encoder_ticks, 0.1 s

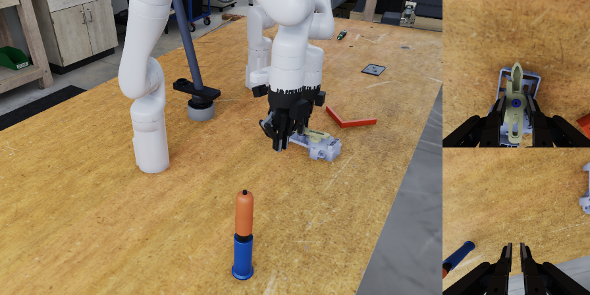R joints 1 19 -5 106 2 56 -27, 451 -293 201, 0 0 -100, 33 94 0, 14. L joints 24 41 -30 103 29 43 105, 390 14 72, 1 -1 -100, -9 100 -1, 34. Camera 752 -1003 692, -46 69 -56, 84 55 -1
2063,2259,1990,3249,2072,2684,1744,14,2322,2517,1704,3215,2381,2542,3245,34

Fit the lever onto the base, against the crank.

2063,2258,1990,3250,2072,2683,1744,14,2325,2520,1706,3216,2384,2538,3241,0
